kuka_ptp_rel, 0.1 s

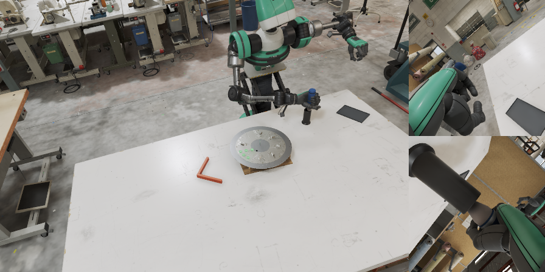R joints 51 17 -28 88 92 -52 -147, 652 33 140, 82 57 -8, -58 81 -13, 0, tips 35 64 103, 20 37 68, 5 36 68, -9 32 64, -22 30 62. L joints 134 90 -98 133 60 -61 50, 530 298 269, 42 0 -91, -91 1 -42, 2, tips 17 -34 106, 18 -60 108, 7 -43 74, -10 -40 66, -21 -39 59. Torso joints 150. Base. Camera 1685 -771 1064, -75 12 -66, 26 96 -13

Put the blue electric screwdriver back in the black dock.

R: PTP_REL {A1 -0.24, A2 0.08, A3 0.00, A4 0.24, A5 -0.04, A6 0.08, A7 -0.01}
L: GRIP(2.5)
